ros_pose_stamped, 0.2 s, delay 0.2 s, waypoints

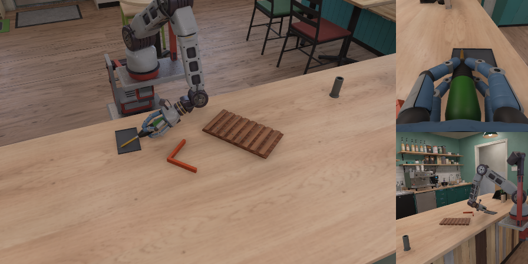R 750 -102 63, -4 -88 -47, -100 5 0, 7, tips 20 -10 145, 18 13 146, -18 12 145, -18 -12 145. Base. Camera 1757 -284 928, -70 28 -66, 38 93 0
pose: {position: {x: 0.7498, y: -0.1016, z: 0.0630}, orientation: {x: 0.593, y: -0.621, z: 0.354, w: 0.371}}
gripper: {position: 0.0073}
thumb: {thumb_x: 0.0202, thumb_y: -0.0102, thumb_z: 0.1449}
index: {index_x: 0.0184, index_y: 0.0131, index_z: 0.1458}
middle: {middle_x: -0.0184, middle_y: 0.0125, middle_z: 0.1449}
ring: {ring_x: -0.0184, ring_y: -0.0116, ring_z: 0.1454}
base: {forward: 0.0000, left: 0.0000, turn_left: 0.000}

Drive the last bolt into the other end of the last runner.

pose: {position: {x: 0.7504, y: -0.1040, z: 0.0644}, orientation: {x: 0.593, y: -0.621, z: 0.354, w: 0.370}}
gripper: {position: 0.0000}
thumb: {thumb_x: 0.0176, thumb_y: 0.0014, thumb_z: 0.1396}
index: {index_x: 0.0194, index_y: -0.0093, index_z: 0.1348}
middle: {middle_x: -0.0174, middle_y: -0.0074, middle_z: 0.1350}
ring: {ring_x: -0.0174, ring_y: 0.0093, ring_z: 0.1354}
base: {forward: 0.0000, left: -0.0003, turn_left: 0.000}
